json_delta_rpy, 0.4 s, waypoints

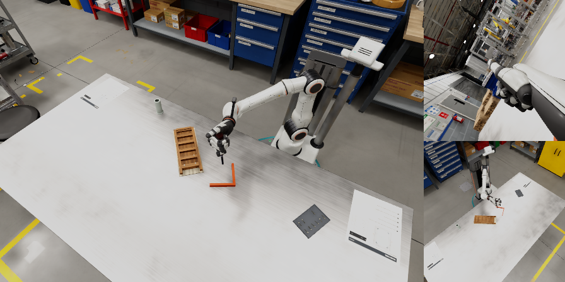R 609 -188 1048, 61 79 12, 79 -61 -3, 0, tips 92 135 113, 31 54 89, 8 50 80, -17 51 71, -40 57 89. Base. Camera 1151 50 1847, -54 -32 -78, -51 86 0

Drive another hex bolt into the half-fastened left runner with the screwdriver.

{"arm": {"position": {"x": 22.0, "y": 160.1, "z": -30.2}, "rotation": {"roll": -12.4, "pitch": 10.3, "yaw": 4.2}, "thumb": {"thumb_x": -1.1, "thumb_y": 0.8, "thumb_z": -0.3}, "index": {"index_x": 0.2, "index_y": 3.6, "index_z": -4.2}, "middle": {"middle_x": -0.1, "middle_y": 3.8, "middle_z": -1.8}, "ring": {"ring_x": -0.1, "ring_y": 1.0, "ring_z": -1.7}, "little": {"little_x": -0.3, "little_y": 1.2, "little_z": -1.4}}, "base": {"forward": 0.1, "left": 0.0, "turn_left": 0.0}}
